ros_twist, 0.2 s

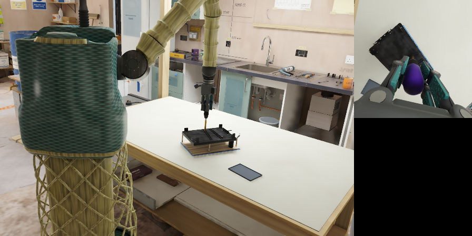R 425 -595 232, 1 -1 -100, 87 -50 1, 32. Base. Camera -1371 -452 800, 94 2 -34, 3 -100 4

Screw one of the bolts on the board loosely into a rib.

twist: {linear: {x: -0.001, y: -0.006, z: -0.005}, angular: {x: 0.00, y: 0.00, z: 0.00}}
gripper: {position: 0.000}
cmd_vel: {linear: {x: 0.000, y: 0.000}, angular: {z: 0.00}}
